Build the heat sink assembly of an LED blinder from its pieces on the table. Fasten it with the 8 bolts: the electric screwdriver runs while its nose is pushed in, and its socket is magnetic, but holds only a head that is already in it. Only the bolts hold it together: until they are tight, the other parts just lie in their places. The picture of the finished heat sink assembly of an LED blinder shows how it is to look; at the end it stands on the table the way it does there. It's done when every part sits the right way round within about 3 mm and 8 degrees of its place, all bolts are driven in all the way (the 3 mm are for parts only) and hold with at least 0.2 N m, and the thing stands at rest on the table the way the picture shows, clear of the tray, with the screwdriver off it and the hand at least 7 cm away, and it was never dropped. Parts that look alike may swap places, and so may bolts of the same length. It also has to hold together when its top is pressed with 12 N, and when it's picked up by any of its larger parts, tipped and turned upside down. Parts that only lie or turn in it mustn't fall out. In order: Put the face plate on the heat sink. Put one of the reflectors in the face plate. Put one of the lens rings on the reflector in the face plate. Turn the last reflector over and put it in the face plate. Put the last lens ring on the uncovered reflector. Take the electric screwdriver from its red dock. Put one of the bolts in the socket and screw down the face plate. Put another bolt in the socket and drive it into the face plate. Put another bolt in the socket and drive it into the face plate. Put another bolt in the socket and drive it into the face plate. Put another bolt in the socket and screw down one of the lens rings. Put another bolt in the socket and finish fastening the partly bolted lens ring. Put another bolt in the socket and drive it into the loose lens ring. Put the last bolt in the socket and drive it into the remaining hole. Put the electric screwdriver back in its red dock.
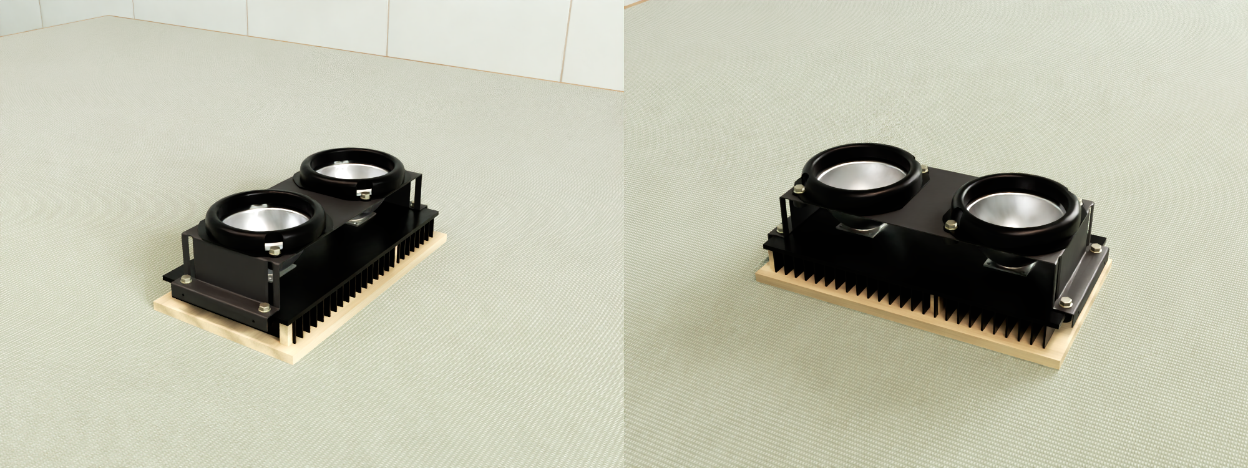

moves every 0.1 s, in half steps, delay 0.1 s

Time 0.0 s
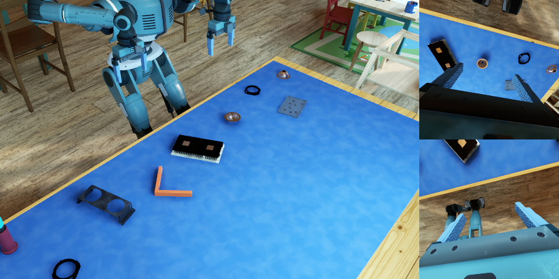C540 R429691573500600500432501427110e355634586 L513685614500600500568500574110e532645684

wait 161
L497500499
L495500498497498503500
L487500494495494508500
L480502493492490514500e505502507
L470500490490488519500
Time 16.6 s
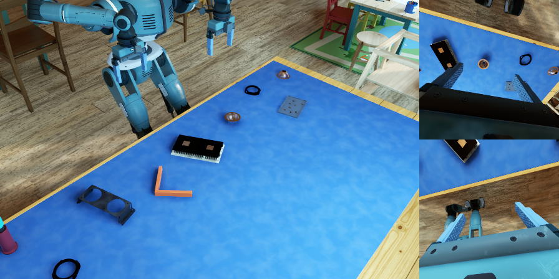C540 R429691573500600500432501427110e355634586 L512685613498600498566503575110e533646685

L463498488490484525500e509502512
L456494485488480530500
L450488483488476535500e510502515
L443482481488472541500e512502519
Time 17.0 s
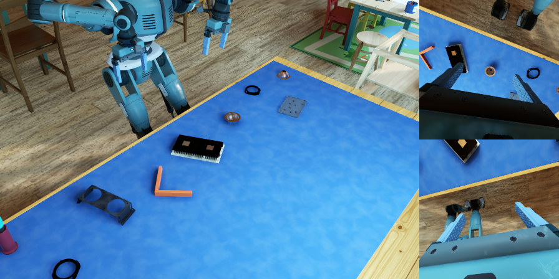C540 R429691573501600500432501427110e355634586 L505685611482598490555519581110e535647687

L439472481489468549500e514504520
L435462482491464555500e517510521
L437450481496460562500e516510526
L439436481501456568500e516510526
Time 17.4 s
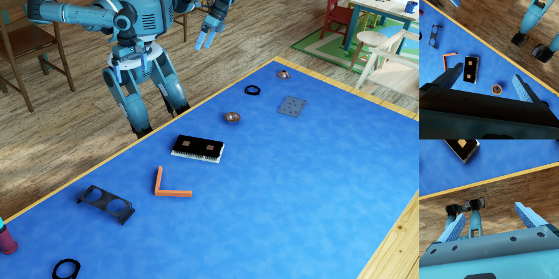C540 R429691573501600500432501427110e355634586 L492679607454585475525539588110e537648691

L447424480505452575500e518512530
L456414480509452580500e519512531
L471406481514450587500e517514534
L488398481521450593500e518514536
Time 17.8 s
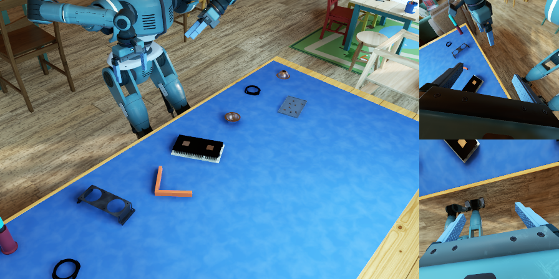C540 R429691573501600500432501427110e355634586 L480664603428555457473536589110e541649697

L508396482527452599500
L529398480532454606500e516514537
L553408482536454610500
L575420482541454611500
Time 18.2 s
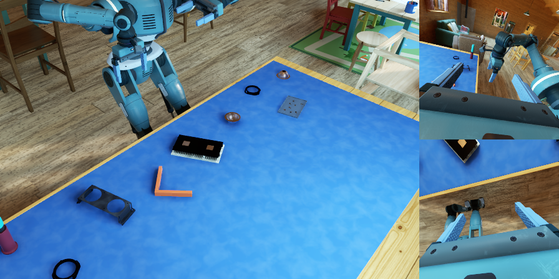C540 R429691573501600500432501427110e355634586 L481642598424511435435484574110e544652704

L594436487542456615500
L609456492541458617500
L619482497542460619500
L624508506542460619500
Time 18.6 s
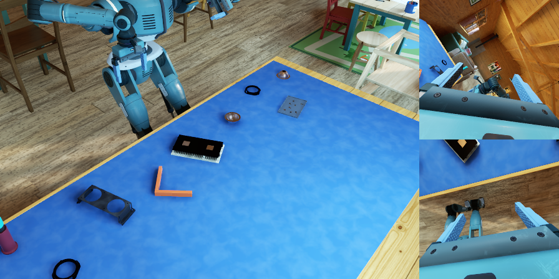C540 R429691573501600500432501427110e355634586 L499628595454482413459417539110e547654713

L628534515538456616500
L633554524536452610500
L638572535534448605500
L633586550531446597500
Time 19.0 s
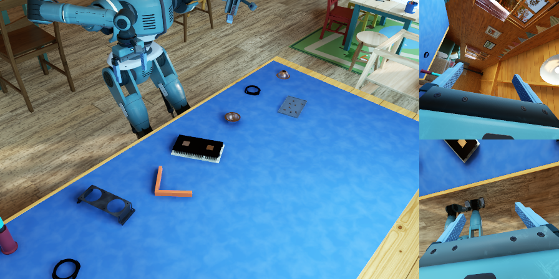C540 R429691573501600500432501427110e355634586 L523632597493486401523403512110e549657723

L619600564531444593500
L598608576531444587500
L574612587532444582500
L554614597533446575500e498516533
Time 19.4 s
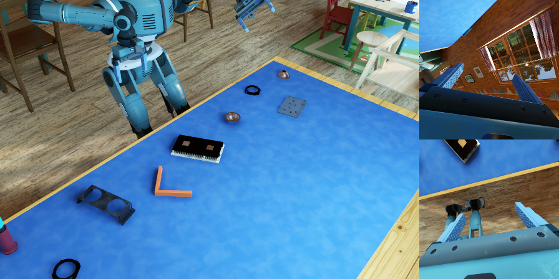C540 R429691573501600500432501427110e355634586 L552654611534523409581444516110e549661732

L540610603535448568500
L529604609536452561500e498520529
Re499494498 L517592611539456556500
L504584610539462551500
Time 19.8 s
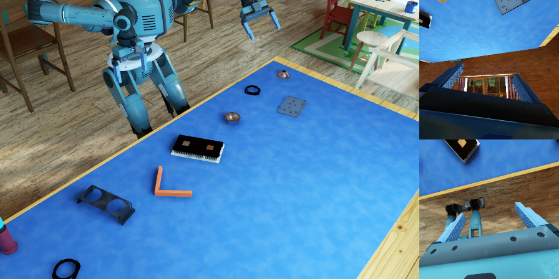C540 R429691573500600500432501427110e355634586 L561675629543559431590479538110e549664739

L493574605539468545500e496518523
L487556599537472541500
L481546595536476538500e495514519
L477534586532480533500
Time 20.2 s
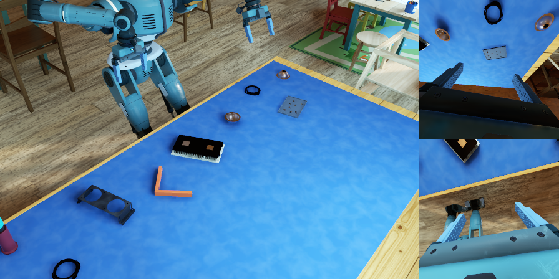C540 R429691573501600500432501427110e355634585 L560693655528589465580498560110e547668745

L476526578528482528500
L478516566525486525500e496508512
Re500494500 L481512557523490521500
L484508547519492516500e498508507
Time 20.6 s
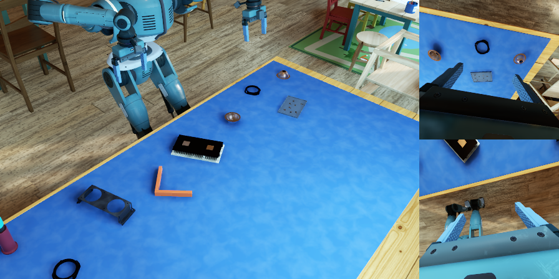C540 R429691573500600500432501427110e355635586 L555699672511599487571501570110e546670749

Re499494498 L486504535513494512500
L490504525510496509500e499510503
L495498515507498506500
hold
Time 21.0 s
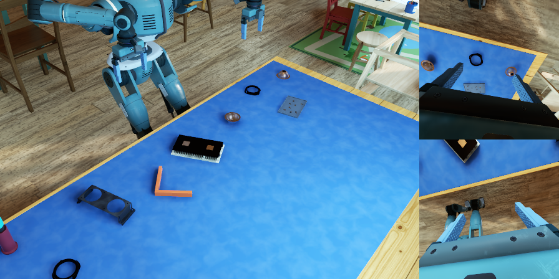C540 R429691573500600500432501427110e355635586 L552700679502600497568501573110e546670751

L500498500
hold
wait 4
B501499500
B502496500
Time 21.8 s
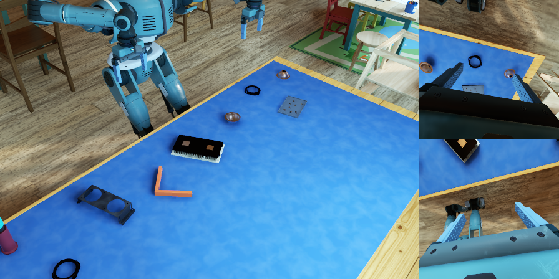C540 R429691573500600500432501427110e355635586 L552700681500600500568500574110e546671751

L500500500 B505491500
B507487500
B509484500
B511481500
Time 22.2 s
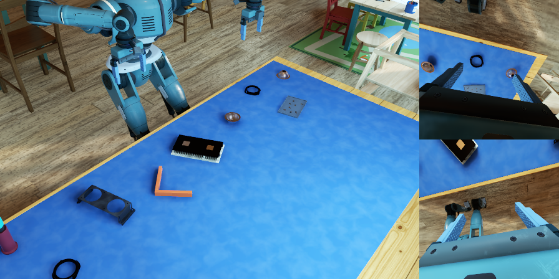C540 R428691570500600500432501427110e354635582 L551700677500600499568500574110e545671747

B513477500
B514473500
B516471499
B518469499
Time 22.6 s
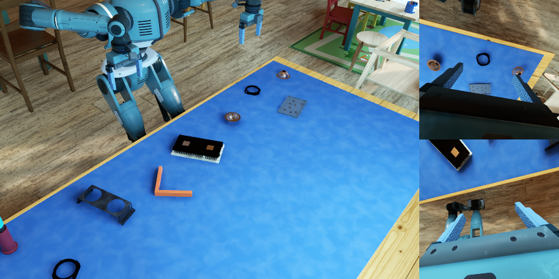C540 R425691559500600500432501427110e351635572 L548700667500600500568500574110e542671737

B519466500
B520464500
B521462500
B521462500
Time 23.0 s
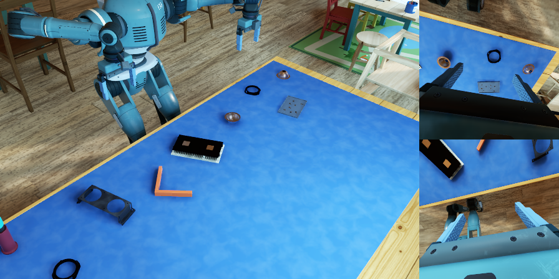C540 R422691546500600500432501427110e347635556 L545700654500600500568500573110e539671721

B522461500
B522460499
B522459499
B522460500
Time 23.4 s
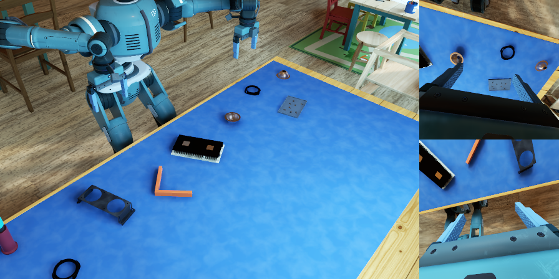C540 R417691525500600500432501427110e343635538 L540700633500600500568500573110e534671703

B522461500
B521462500
B520463500
B520465500
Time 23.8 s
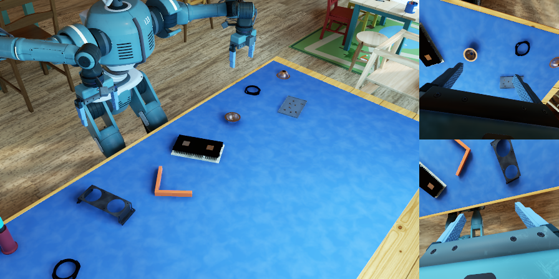C540 R412691507500600500432501427110e338635520 L535700614500600500568500573110e529671684

B519468500
B517470499
B515472499
B513475500
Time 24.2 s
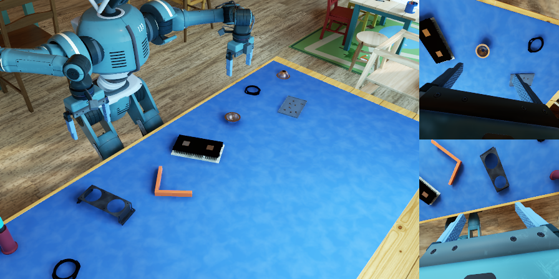C540 R408691491500600500432501427110e334635504 L532700599500600500568500573110e526671669

B512479500
B510482500
B508485500
B506489500
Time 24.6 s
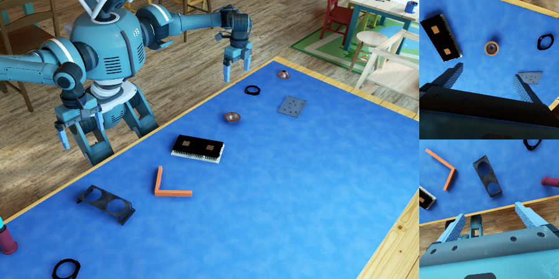C540 R405691481500600500432501427110e331635494 L529700588500600500568500573110e523671658

B504493500
hold
hold
hold
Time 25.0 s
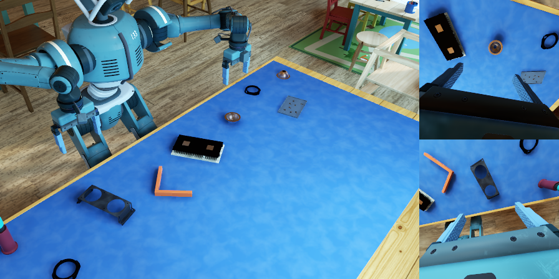C540 R404691477500600501432501427110e330635490 L528700584500600500568500573110e522671655

hold
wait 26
R499500498
R494500496500502500500
R489502494500504500500
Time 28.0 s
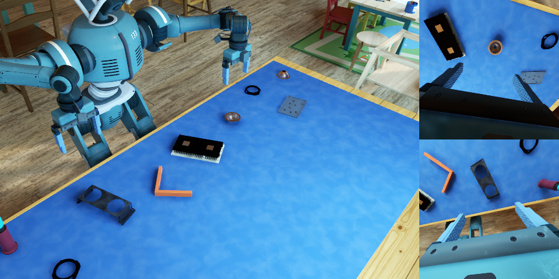C540 R404691478500600500432501427110e330635490 L528700585500600500568500573110e522671655

R483504489499506498500e483510506
R478508487499508498500
R475508484499508498500e473520508
R472512483501510497500e471524509
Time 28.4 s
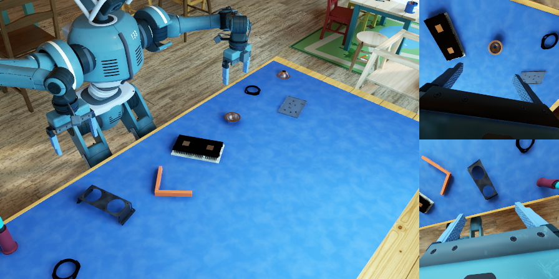C540 R402692476501600500429501429110e327638491 L528700585500600500568500573110e522671655

R469516482501510497500e469528510
R470522484503510497500e471536507
R472526487503508497500
R477528490505506496500
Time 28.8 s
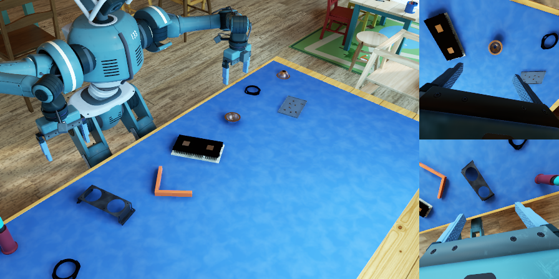C540 R395695472504600501424504435110e321644493 L528700585500600500568500573110e522671655

R482532492505504496500
R490536495505502496500e487548499
R498538501505500496500e493554492
R505538502504496499500e501556487
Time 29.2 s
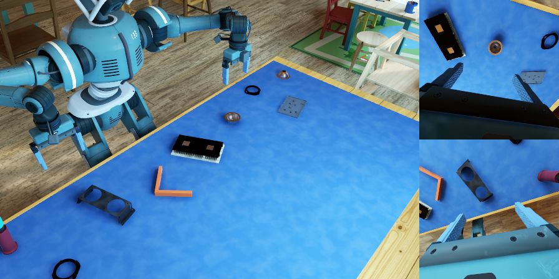C540 R391702470508600505422509438110e317655493 L528700585500600500568500573110e522671655

R515536505504494499500e511552483
R523536508504492499500
R527530509502488499500e523544476
R529528508499486503500e529536476
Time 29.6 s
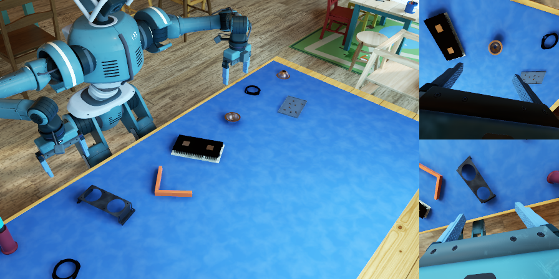C540 R394710471509599508425512435110e318666490 L528700585500600500568500573110e522672655

R533524509499486503500e531528475 Le499496503
R533520509497486503500e534522476
R533514507495484504500e534516476
R531510507493486505500
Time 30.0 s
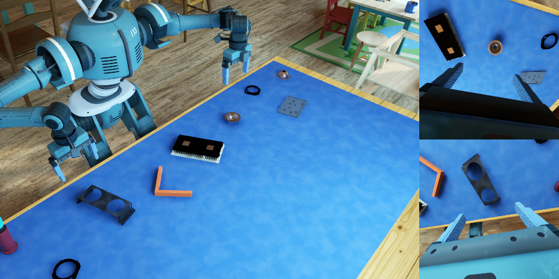C540 R401715473506599508432510428110e325673485 L528700585500600500568500573110e522671655

R527506504493488503500e531504480
R523504504495488504500 Le500498500
R518500502495490504500
R516502502494492502500
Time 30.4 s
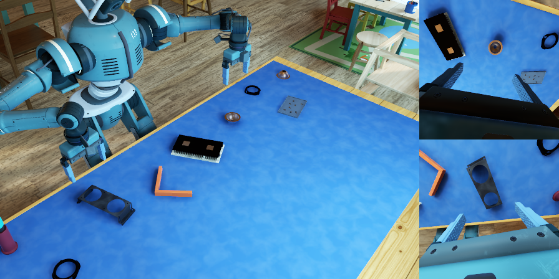C540 R406717474503600504439505421110e331674481 L528700585500600500568500573110e522672654

R511504502494494502500
R507500502496496501500e510496494
hold
R500498500500500500500
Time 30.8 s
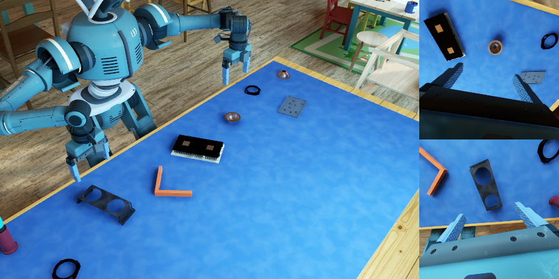C540 R409717474500600500443501418110e335674479 L528700585500600500568500573110e522671655

hold
hold
hold
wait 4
R502504499500498500480
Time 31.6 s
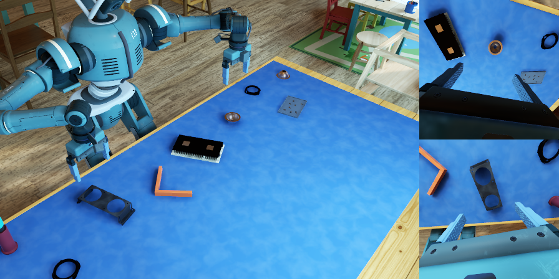C540 R409717474500600500443501418110e335674479 L528700585500600500568500573110e522672654

R501514497500496500500
R505532496500494500500
R510554494500492500500
R513574491500490500500
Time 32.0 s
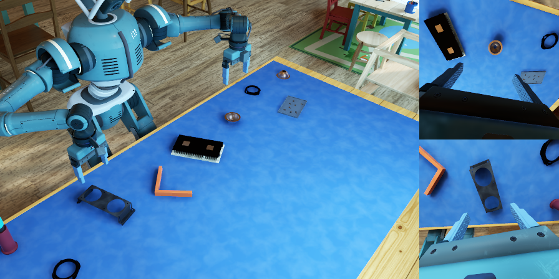C540 R410721474500600500446501416090e335674479 L528700585500600500568500573110e522672654

R513588489500488500500
R510588492500490500500
R505572496
R504550500499498498500
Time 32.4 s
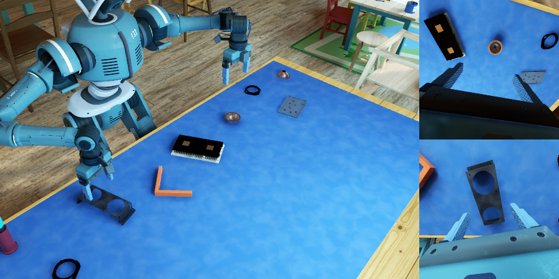C540 R412737472500600501452501413090e337679478 L528700585500600500568500573110e522672655

R502530499
R500516500
hold
hold
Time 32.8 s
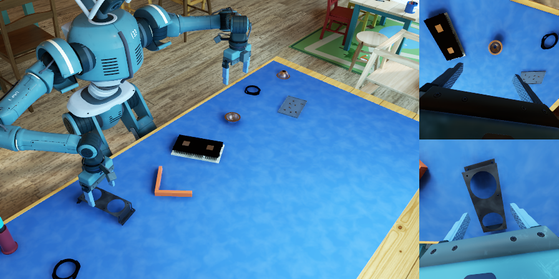C540 R412745472501600501452501412090e338681478 L528700585500600500568500573110e522672654

hold
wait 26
R502504499
R502510499
R502520499
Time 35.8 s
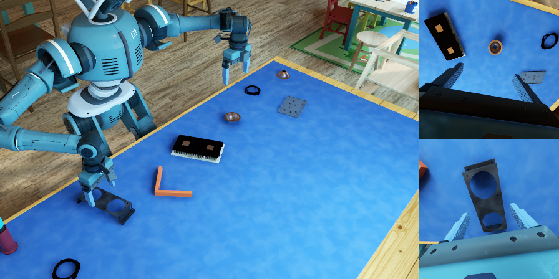C540 R413745472501600501452501412090e338681478 L528700585500600500568500573110e522672654

R504526499
R504528499
R502528499501500502500
R500524500
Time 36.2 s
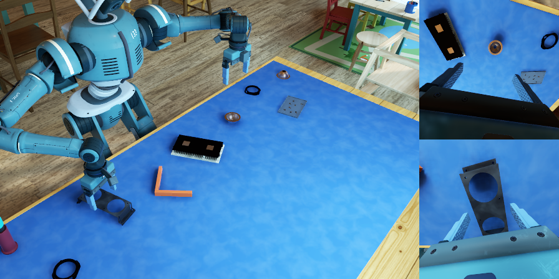C540 R413750472501600501452501412090e339683478 L528700585500600500568500573110e522672654

R500516500
R499508498
hold
hold
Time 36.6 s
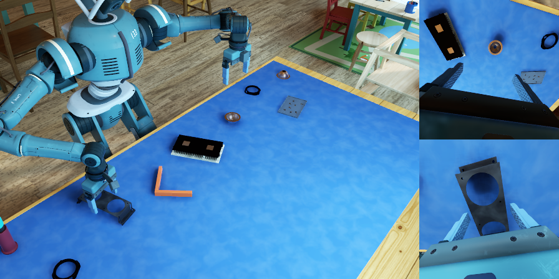C540 R413753471500600501452501412090e340684478 L528700585500600500568500573110e522672654

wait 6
R500500500498500501460
R500500500500500500460
R501500502500500500460
R500500500500500500460
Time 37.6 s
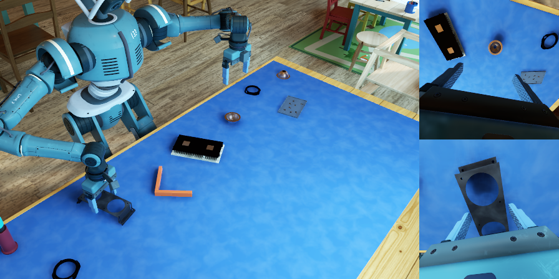C540 R413753471500600500452500412084e340685478 L528700585500600500568500573110e522672654

R498500501500498500490
R498500501500500500490
R500500500500500500490
hold
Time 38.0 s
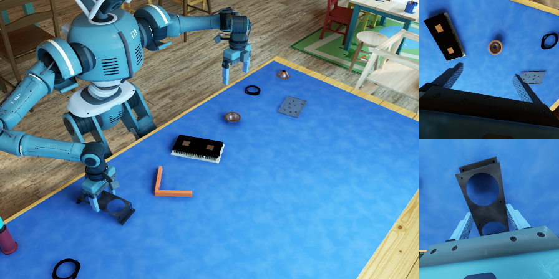C540 R413753472500600501453500412072e340684478 L528700585500600500568500573110e522672654

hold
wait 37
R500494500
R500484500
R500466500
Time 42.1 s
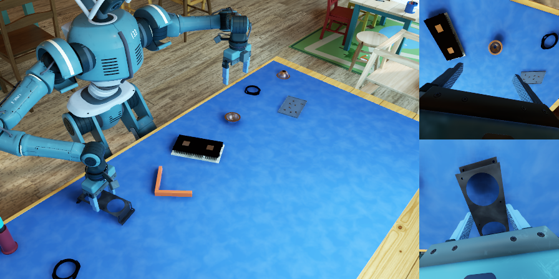C540 R413753472500600501453501412072e340684478 L528700585500600500568500573110e522672654

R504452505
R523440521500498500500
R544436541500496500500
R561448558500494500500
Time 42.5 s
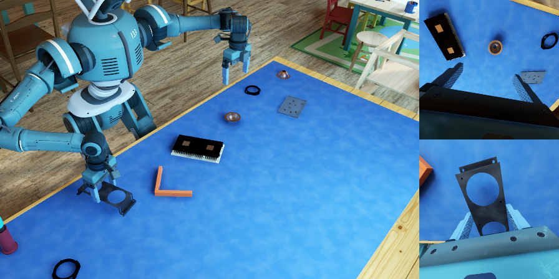C540 R416742474500600500453500412072e340683477 L528700585500600500568500573110e522672654

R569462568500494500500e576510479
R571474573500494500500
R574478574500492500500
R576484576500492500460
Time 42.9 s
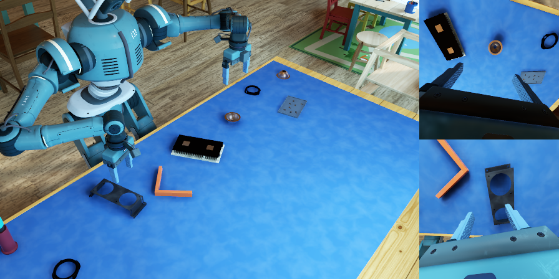C540 R429735487500600500457500410069e355685473 L528700585500600500568500573110e522672654

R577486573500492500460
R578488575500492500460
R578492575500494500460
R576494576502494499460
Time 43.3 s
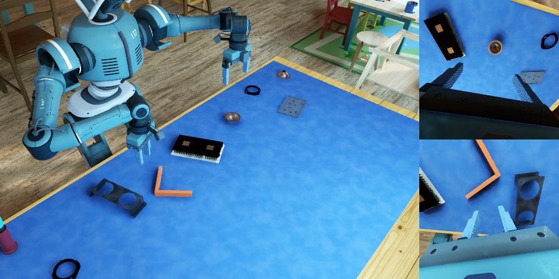C540 R447731504500600500463500407036e377688473 L528700585500600500568500573110e522672654

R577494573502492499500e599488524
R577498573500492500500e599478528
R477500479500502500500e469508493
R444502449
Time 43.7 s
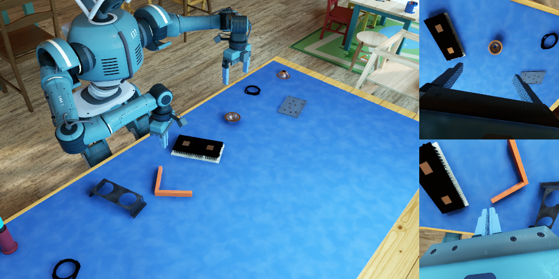C540 R462731519499600500467500405000e399687478 L528700585500600500568500573110e522672654

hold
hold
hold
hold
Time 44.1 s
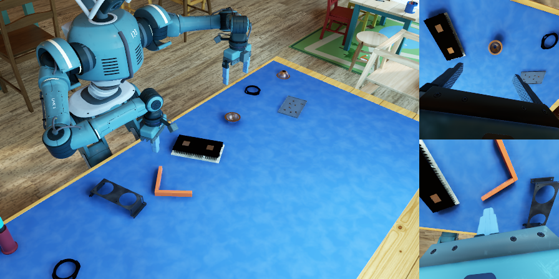C540 R454731512499600500465500406000e390689476 L528700585500600499568500573110e522672654

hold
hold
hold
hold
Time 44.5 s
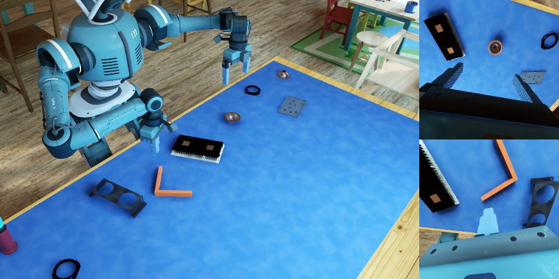C540 R454731511499600500465500406000e390689476 L528700585500600500568500573110e522672655

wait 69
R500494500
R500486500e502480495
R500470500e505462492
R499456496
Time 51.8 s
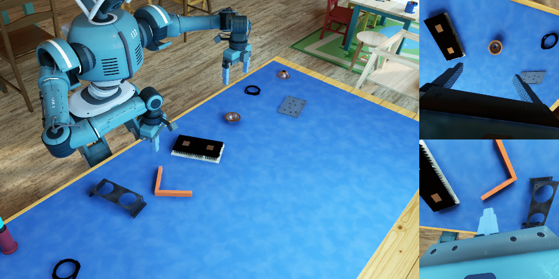C540 R454729511499600500465500406000e390688475 L528700585500600500568500573110e522672655

R479450478500504500500e475450486
R457456456500506500540
R440480438500508500540
R432510430500508500540
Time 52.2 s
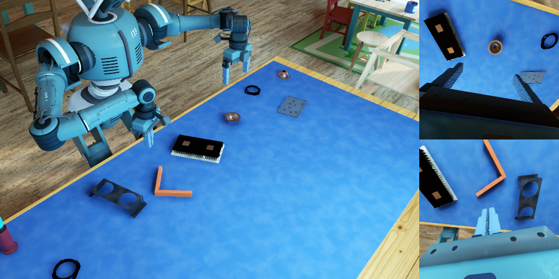C540 R448719505500600500462500407009e385678473 L528700585500600500568500573110e522671655

R432528430500508500540
R434536433500508500540
R434544435500506500540
R437552436500506500540
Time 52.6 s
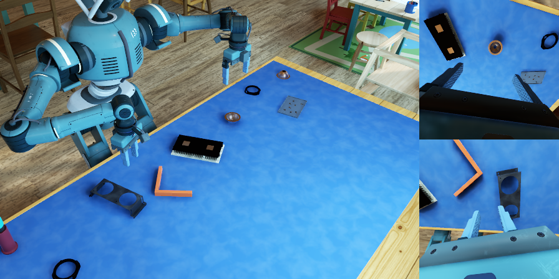C540 R436724493500600500457500410040e364679471 L528700585500600500568500573110e522671655

R444560444498506501540
R453564456498506501532
R470560471500504500500
R483550485
